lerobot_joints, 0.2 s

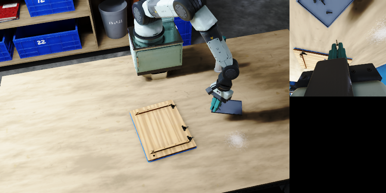R joints -19 56 19 99 -47 41 -54, 434 188 79, 6 -24 -97, 83 55 -8, 6. Camera 1352 -247 1173, -70 9 -71, 18 98 -6
{"j1.pos": -19.3, "j2.pos": 55.6, "j3.pos": 18.7, "j4.pos": 98.8, "j5.pos": -46.8, "j6.pos": 41.3, "j7.pos": -53.6, "grip.pos": 7}

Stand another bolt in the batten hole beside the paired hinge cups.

{"j1.pos": -26.4, "j2.pos": 57.1, "j3.pos": 10.3, "j4.pos": 95.4, "j5.pos": -51.1, "j6.pos": 48.9, "j7.pos": -45.0, "grip.pos": 0}
